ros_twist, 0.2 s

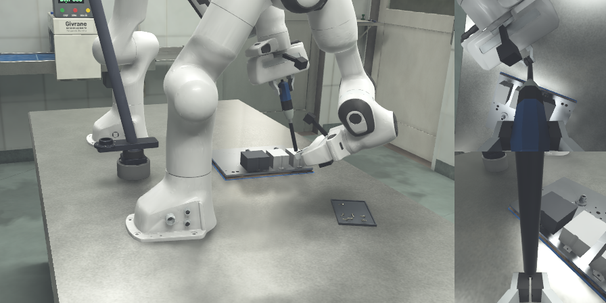R 444 -232 100, -63 63 -45, 70 71 1, 2. L 397 -188 287, 20 -20 -96, -96 -25 -15, 30. Camera -304 -1487 591, 36 88 -32, 93 -37 3

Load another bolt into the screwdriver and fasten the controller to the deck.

right_twist: {linear: {x: 0.000, y: 0.000, z: -0.002}, angular: {x: 0.00, y: 0.00, z: 0.00}}
right_gripper: {position: 0.017}
left_twist: {linear: {x: 0.000, y: 0.000, z: 0.000}, angular: {x: 0.00, y: 0.00, z: 0.00}}
left_gripper: {position: 0.000}
